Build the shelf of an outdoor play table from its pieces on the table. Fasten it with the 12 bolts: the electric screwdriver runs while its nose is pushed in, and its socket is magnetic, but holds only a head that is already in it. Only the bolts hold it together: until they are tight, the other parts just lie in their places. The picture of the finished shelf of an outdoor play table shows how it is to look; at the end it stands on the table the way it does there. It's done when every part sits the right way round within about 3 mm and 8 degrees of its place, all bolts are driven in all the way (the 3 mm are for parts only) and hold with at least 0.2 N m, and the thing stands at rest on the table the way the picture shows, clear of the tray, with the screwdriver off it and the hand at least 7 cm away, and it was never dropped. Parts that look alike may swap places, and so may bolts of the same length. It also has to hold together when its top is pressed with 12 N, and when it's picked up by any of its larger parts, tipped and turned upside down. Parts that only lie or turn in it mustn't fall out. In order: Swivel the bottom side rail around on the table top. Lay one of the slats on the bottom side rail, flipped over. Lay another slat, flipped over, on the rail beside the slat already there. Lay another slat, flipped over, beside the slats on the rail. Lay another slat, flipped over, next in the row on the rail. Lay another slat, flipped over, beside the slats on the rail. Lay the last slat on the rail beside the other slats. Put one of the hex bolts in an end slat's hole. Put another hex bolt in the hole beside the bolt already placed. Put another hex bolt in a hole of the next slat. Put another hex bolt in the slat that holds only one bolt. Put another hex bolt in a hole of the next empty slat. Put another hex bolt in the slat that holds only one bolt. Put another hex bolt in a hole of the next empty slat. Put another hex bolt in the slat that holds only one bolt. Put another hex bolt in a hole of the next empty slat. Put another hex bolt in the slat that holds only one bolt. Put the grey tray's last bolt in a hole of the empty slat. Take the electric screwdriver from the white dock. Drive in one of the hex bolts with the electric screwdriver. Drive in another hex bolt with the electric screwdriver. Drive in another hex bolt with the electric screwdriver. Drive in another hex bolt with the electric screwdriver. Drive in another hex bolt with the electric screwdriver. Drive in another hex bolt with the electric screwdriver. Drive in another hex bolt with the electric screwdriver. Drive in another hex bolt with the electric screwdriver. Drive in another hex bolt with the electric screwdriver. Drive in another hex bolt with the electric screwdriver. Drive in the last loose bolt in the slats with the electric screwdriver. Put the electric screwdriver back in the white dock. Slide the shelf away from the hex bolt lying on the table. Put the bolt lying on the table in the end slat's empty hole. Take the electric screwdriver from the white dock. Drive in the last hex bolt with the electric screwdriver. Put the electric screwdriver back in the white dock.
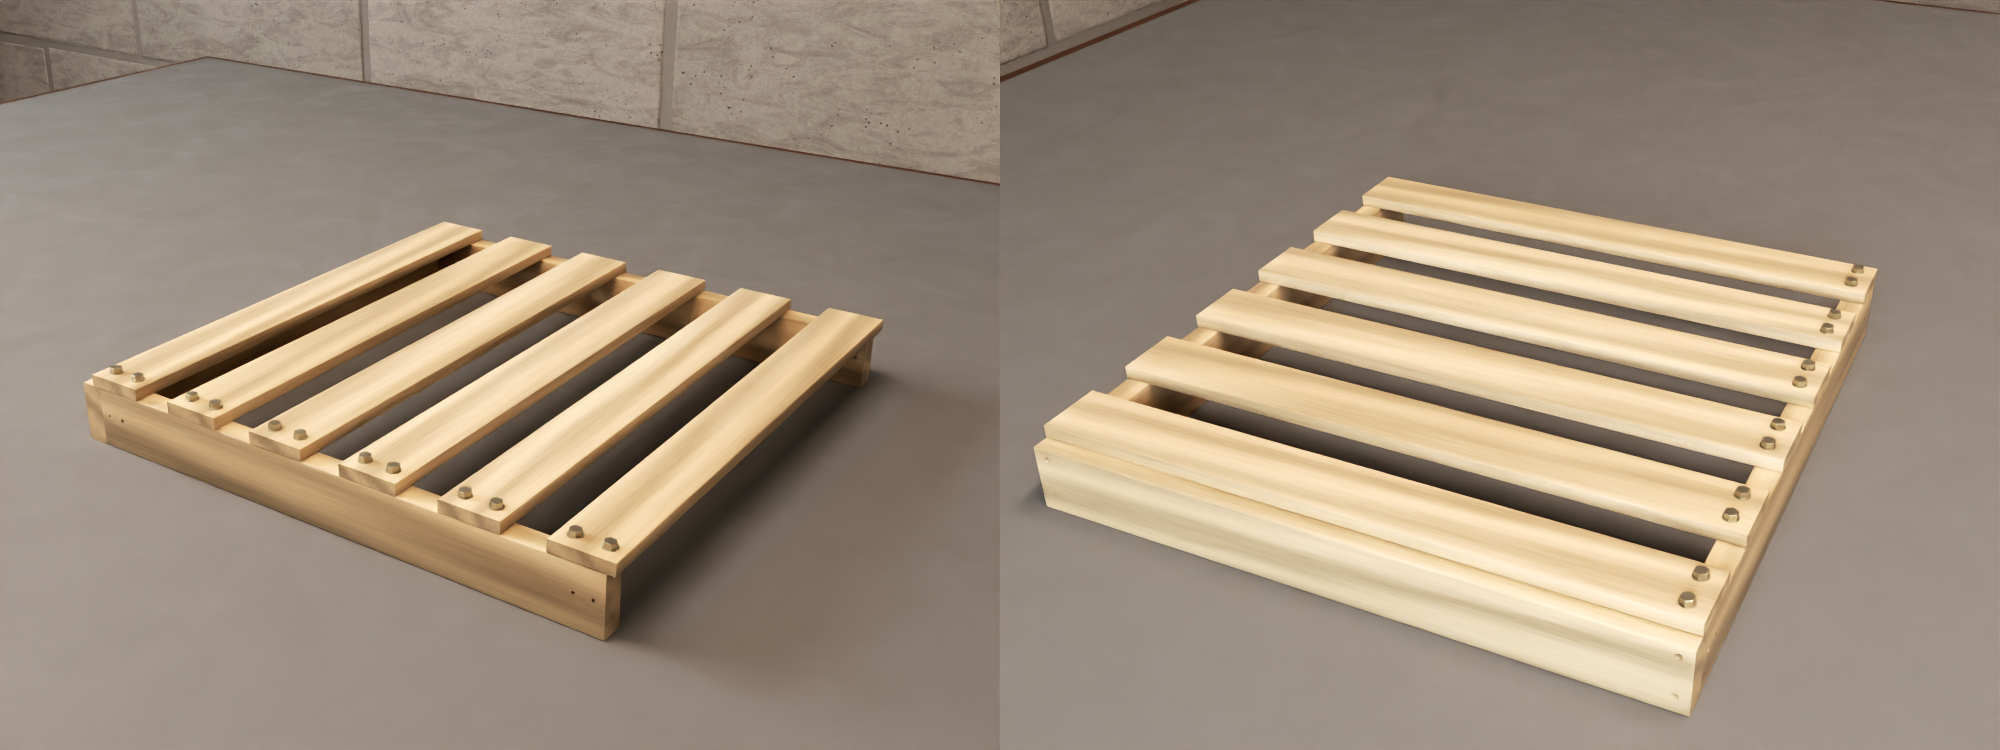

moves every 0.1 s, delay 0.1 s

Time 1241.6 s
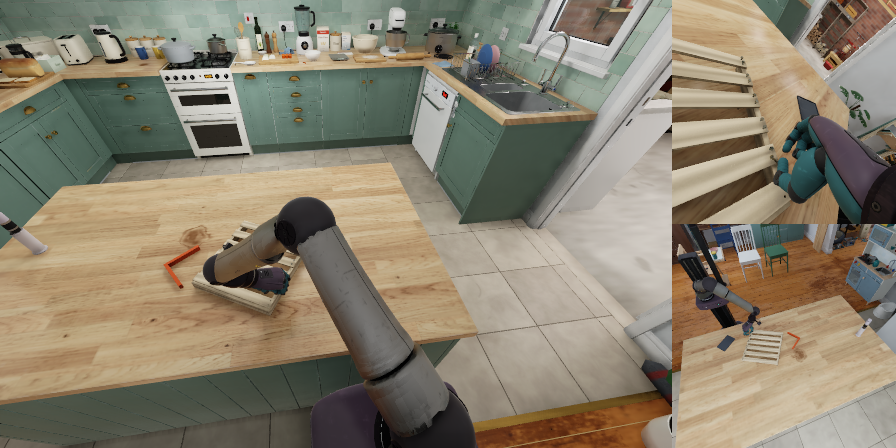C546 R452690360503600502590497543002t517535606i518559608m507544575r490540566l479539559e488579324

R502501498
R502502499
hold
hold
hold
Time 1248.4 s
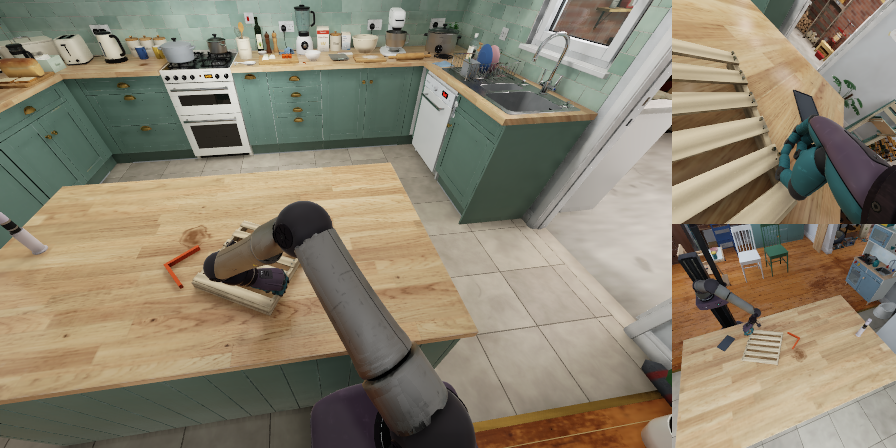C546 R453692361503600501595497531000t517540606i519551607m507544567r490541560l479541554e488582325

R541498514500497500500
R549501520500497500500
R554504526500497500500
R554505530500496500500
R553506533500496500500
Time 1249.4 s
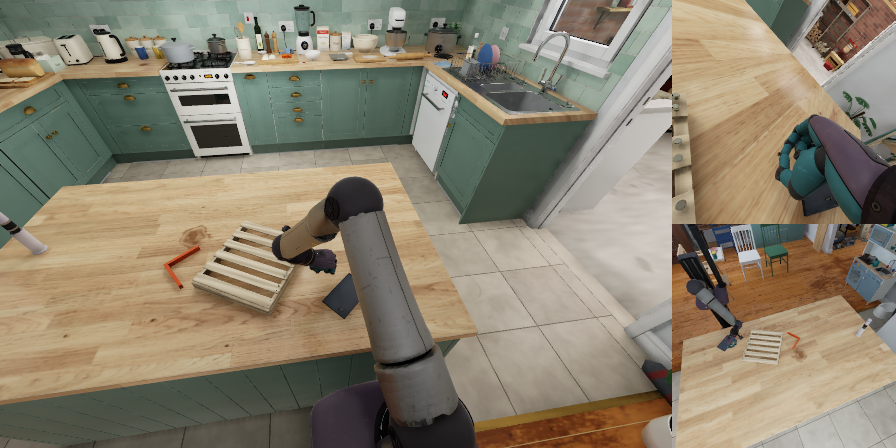C546 R493696384503600501591497541000t517540606i519551607m507544567r490541560l479541554e509576333

R546511532500497500500
R540511528500497500500
R531510522t500502499
R524509516501498500500
R517509510
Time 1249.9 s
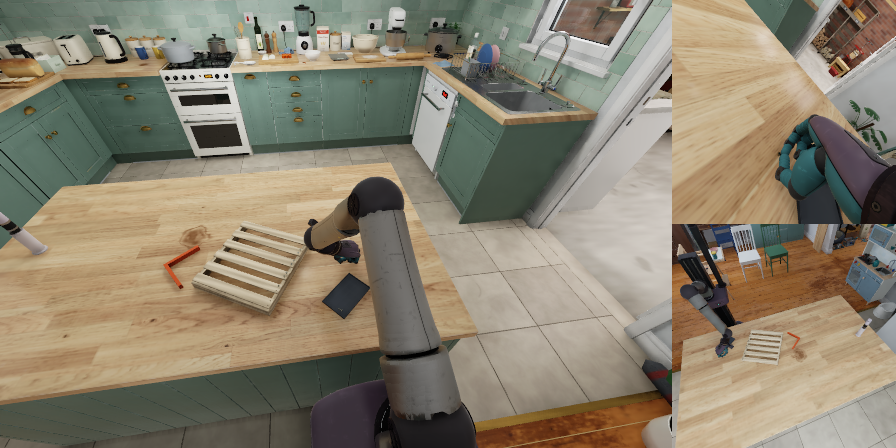C546 R512701397503600501589497545000t517540606i519551607m507544567r490541560l479541554e519580338

R511508506
R506507503
R502506501
R501504499
R500502499
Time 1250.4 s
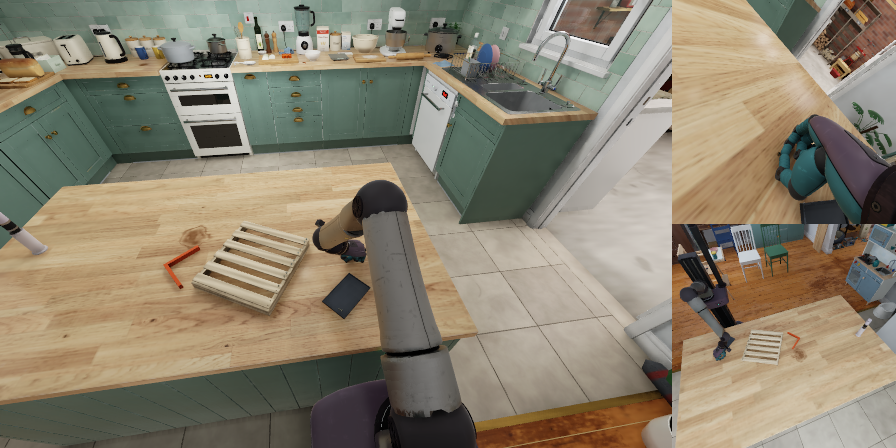C546 R516705400503600502589497546000t517540606i519551607m507544567r490541560l479541554e521583340

hold
Ri500499500
Rt500501500
Rt500499500i500501500
Rt500496500i500504500
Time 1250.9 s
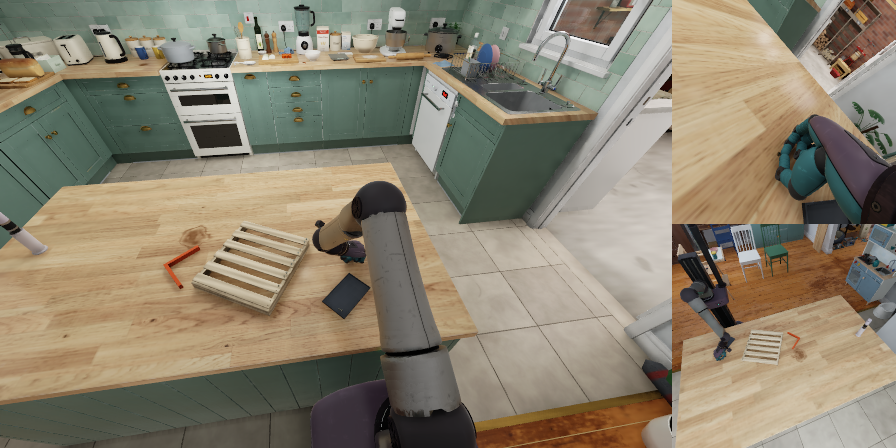C546 R516705400503600502589496546000t517540606i519551607m507544567r490541560l479541554e521583340

Rt500494501i499506500
Rt500496500i499506500m500500502r500500502l500499501
Rt500498500m500500504r500499504l500499503
Ri500502501m500500505r500499505l500499504
Ri500501501m499500504
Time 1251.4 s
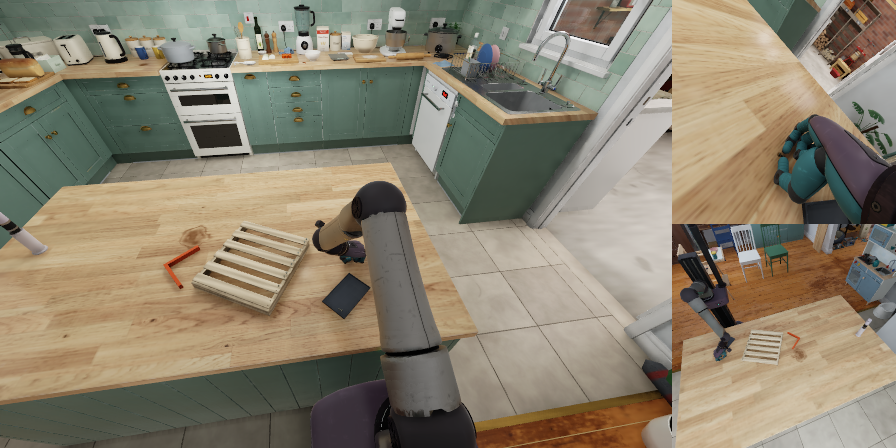C546 R516705400503600502589496546001t517535606i518558607m507544570r490541563l479540556e521583340

R501498499r500500502l500499502
R501496499m500500502
R501494498502500501500m500500501r500500501l500500501
R502493497505501503500
R502494496509502505500
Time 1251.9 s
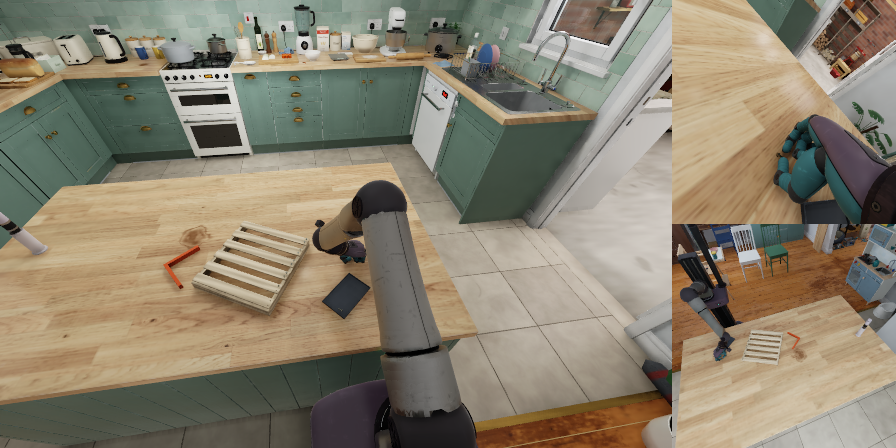C546 R516704400503600503589496546001t517535606i519559608m506543574r490540566l479539559e521583339

R503496495512504506500
R503497495515504507500
R503498494516505507500e485491492
R502499493515505507500
R502499494514504507500
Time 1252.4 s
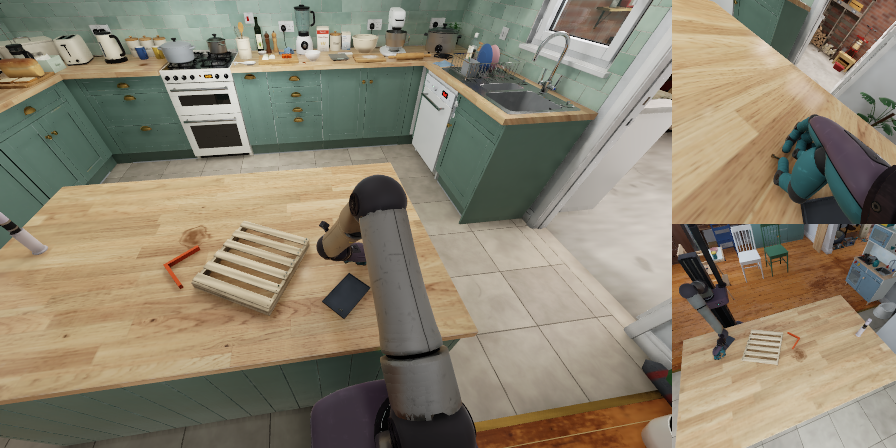C546 R517703399494597523592496540001t517535606i519559608m506543574r490540566l479539560e517577335

R502499495511503505500
R502499497508502503500
R501499498504501502500
hold
hold
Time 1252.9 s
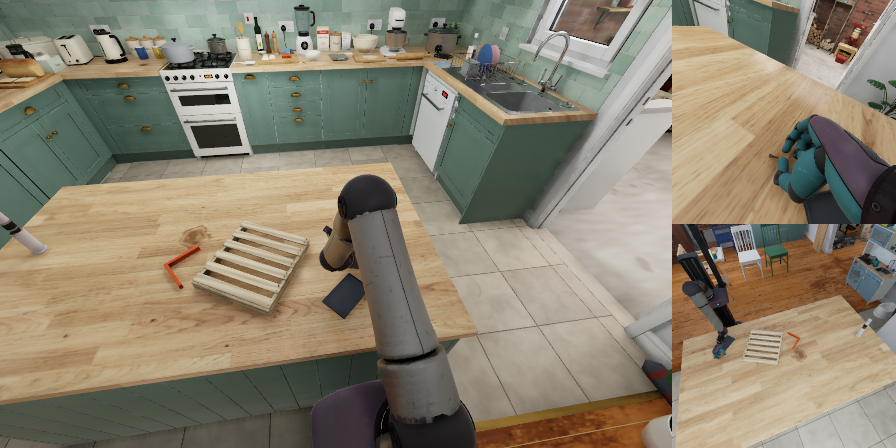C546 R517702398489593536593497536001t517535606i519559608m506543574r490540566l479539560e514576334

hold
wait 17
R500500501500499500500
R499500503500498500500
R498500506500496500500
R497500508500495500500
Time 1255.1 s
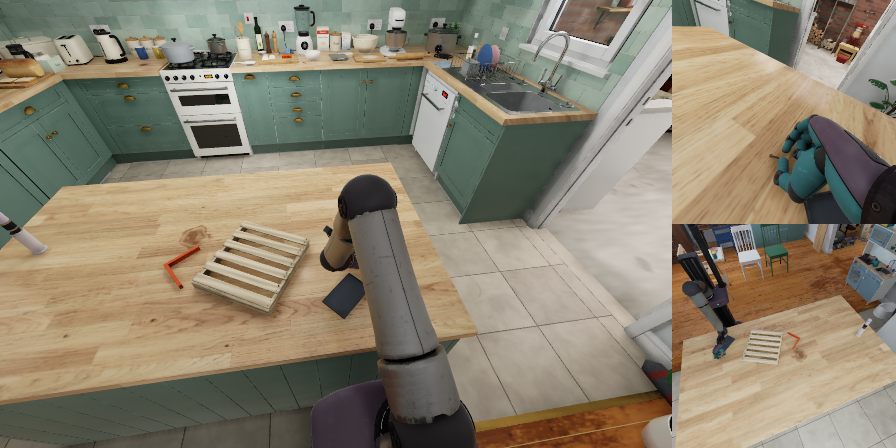C546 R516703399488593536593497538001t517535606i519559608m506543574r490540566l479539560e514577335

R497501509500494500500
R497503508500494500500
R498504506
R499504504500497500500
R499504502
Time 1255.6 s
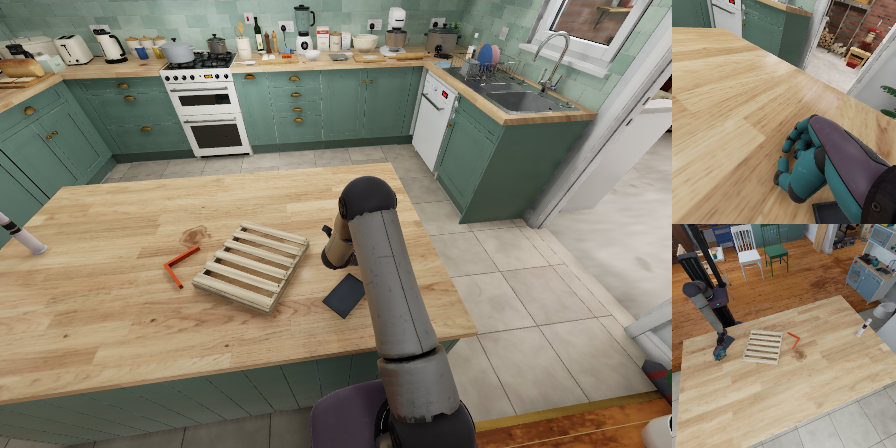C546 R515704402486593535589497545001t517535606i519559608m506543574r490540566l479539560e514578336

R500503500
R500502499
R501501499
hold
hold
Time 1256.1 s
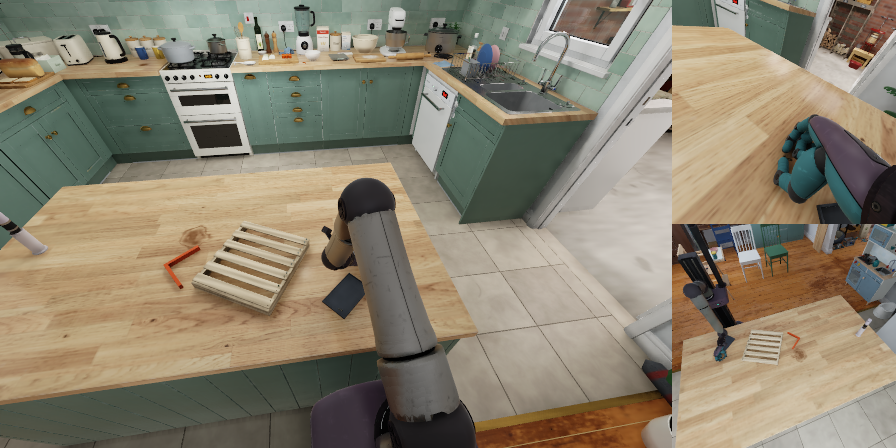C546 R515705403485593534589497546001t517535606i519559608m506543574r490540566l479539560e514579336

hold
hold
hold
hold
R500500499
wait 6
Rt500499501
Rt500504501i500495500
hold
R501500500t500504500i500495500
Rt500499500
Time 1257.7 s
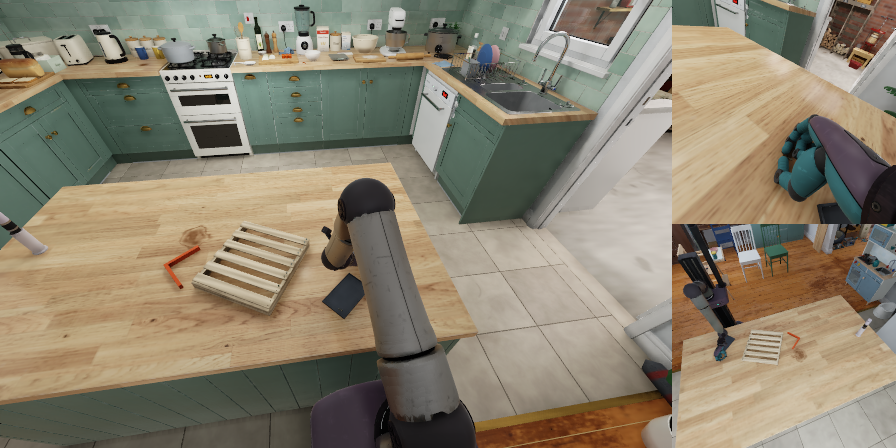C546 R514705403485593534589497546000t518538607i519556608m506543574r490540566l479539560e514579336

Rt500499499i500498499m500500499r500500499l500500499
Rm500500498r500500498l500500498
Rt500501499i500498498m500500497r500500497
Ri500498499l500500498
Rm500500498
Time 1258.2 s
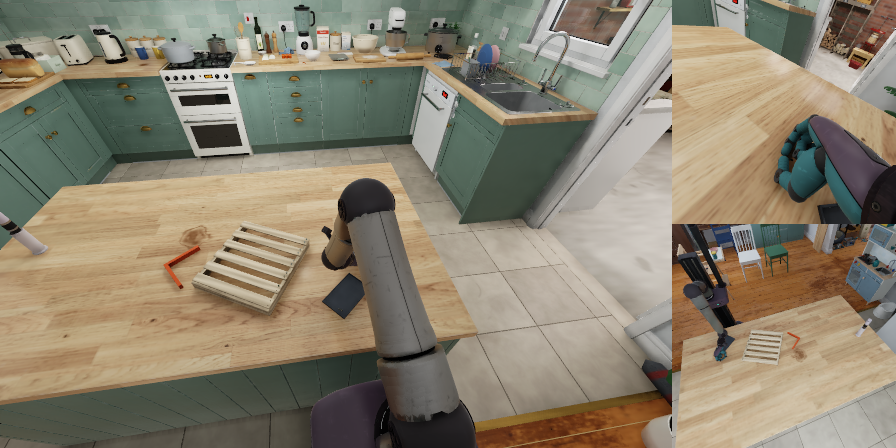C546 R515705403485593534589497546000t518537606i519554608m506543571r490540564l479539558e514580336

Rr500501499
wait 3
Rl500501499
R501499499
R501497499r500500499
R501495499m500500499
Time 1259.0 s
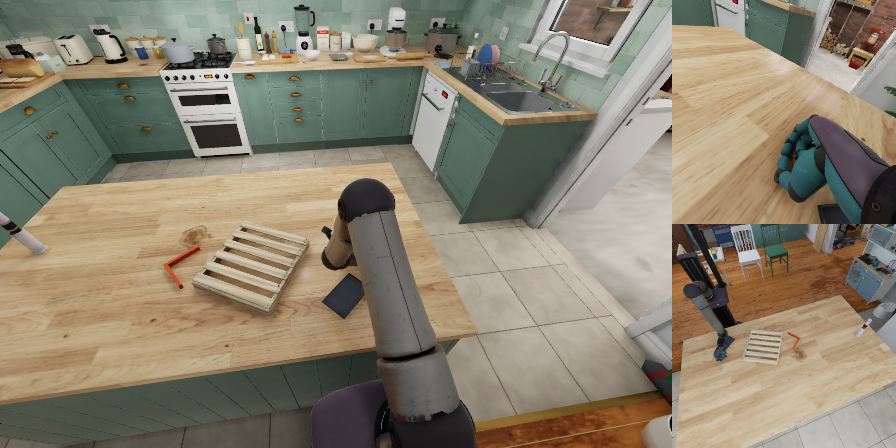C546 R515705403485593534589497546000t518537606i519553608m506543570r490541562l479540556e514579336

R500492499
R501490499
R501491499
R501494500
hold
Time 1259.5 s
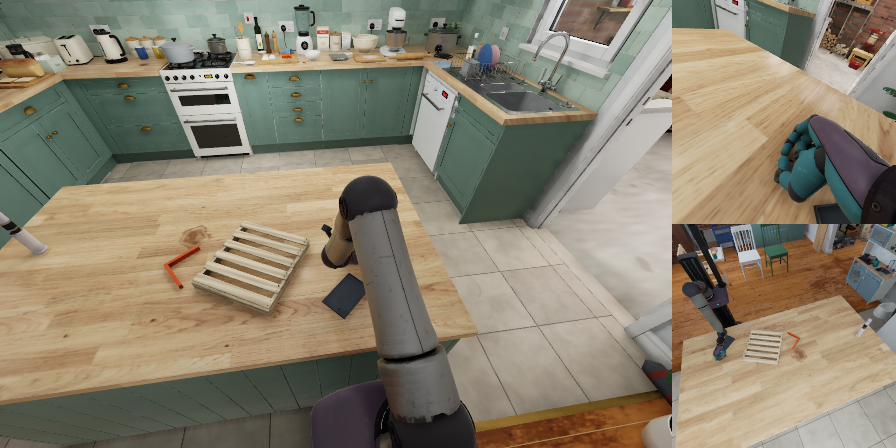C546 R515702403485593535589497546000t518537606i519553608m506543569r490541561l479540556e515577335

hold
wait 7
R501498499
R500497499
R498497498
R494497494501500501500
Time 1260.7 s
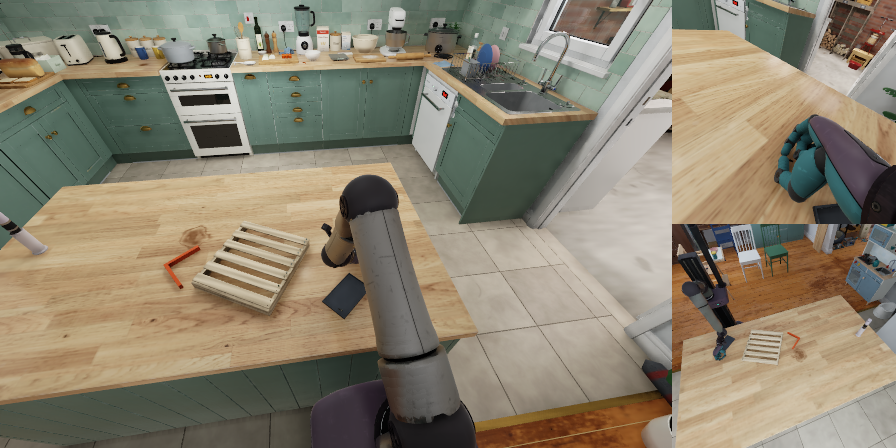C546 R514702403486593534589497546000t518537606i519553608m506543569r490541561l479540556e515576335

R487494488502500501500
R478491481504500502500
R468489473507500503500
R460489466510500505500
R455490462513500507500
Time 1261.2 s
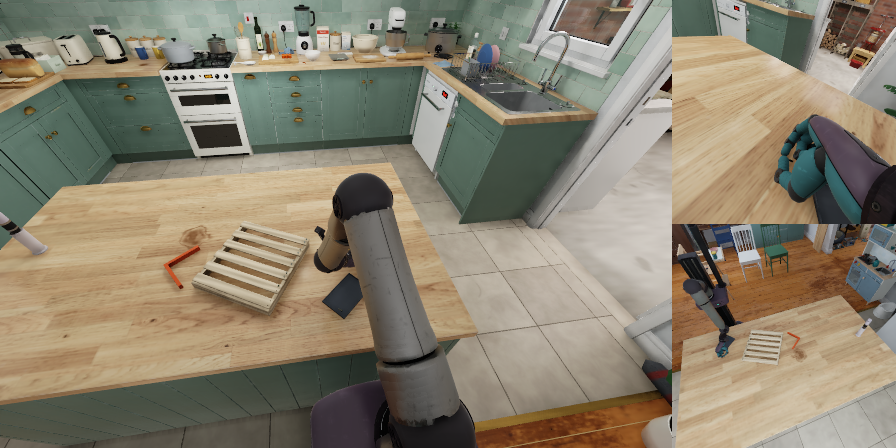C546 R505699396483590540589497546000t518537606i519553608m506543569r490541561l479540556e508573330

R453491461516500508500
R454492460518499509500
R454493460520499511500
R454492461522499512500
R454493462524500513500
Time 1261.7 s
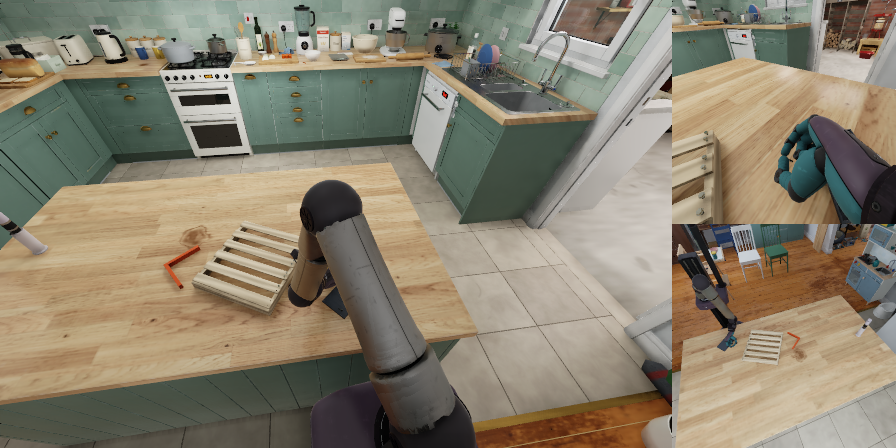C546 R486695381473576559589497545000t518537606i519553608m506543569r490541561l479540556e497574326

R454495464526499514500
R454496469527499514500
R455497475527499514500
R458497481525500513500
R464498486521500511500
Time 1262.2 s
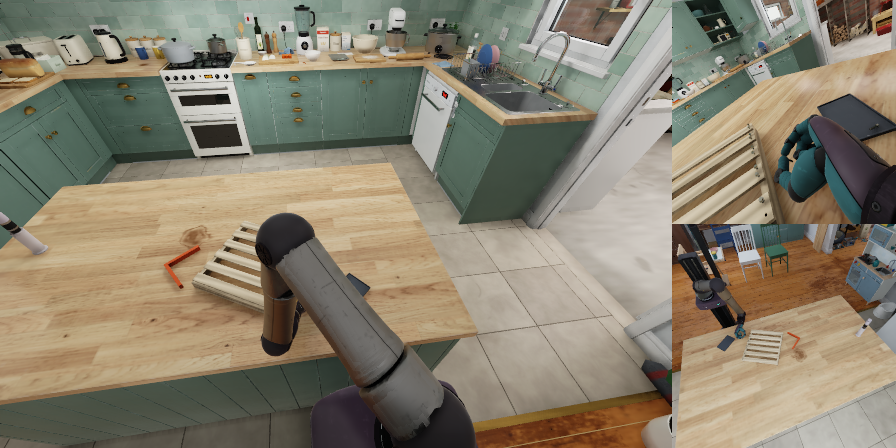C546 R465691368460542581589497545000t518537606i519553608m506543569r490541561l479540556e477588320

R472499490517500509500
R480500493513499507500
R487501495509499505500
R493501497505499503500
R497501498503500501500
